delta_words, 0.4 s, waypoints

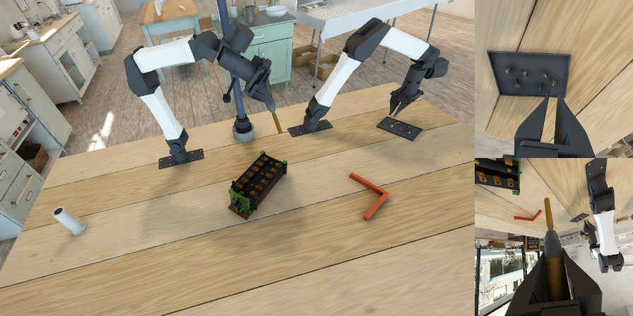R 58 399 656, 80 59 -11, 14 0 99, 30. L 609 633 832, 2 100 2, -54 -1 84, 16. Camera 682, -8 70 71, 99 11 0

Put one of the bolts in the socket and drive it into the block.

R right 0 tipaway 0 close 5 L down 4 tipaway 0 close 1
